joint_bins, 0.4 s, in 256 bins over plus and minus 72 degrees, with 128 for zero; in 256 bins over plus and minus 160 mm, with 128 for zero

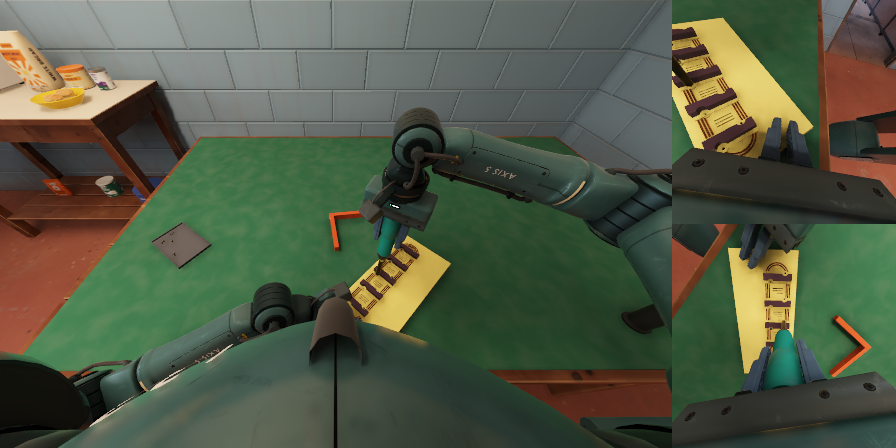R joints 78 35 -75 115 -96 101 -72, 390 -105 162, 0 1 -100, 50 86 1, 35. L joints 13 29 -58 126 -131 60 -27, 249 -61 27, 0 -77 -64, -100 0 -1, 10. Torso joints 348. Base. Head 0 48. Camera 108 0 515, 67 0 -74, 0 -100 0

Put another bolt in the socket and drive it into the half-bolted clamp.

127 128 127 128 127 127 128 2 128 128 128 128 128 128 128 23 128 128 128 128 128 128
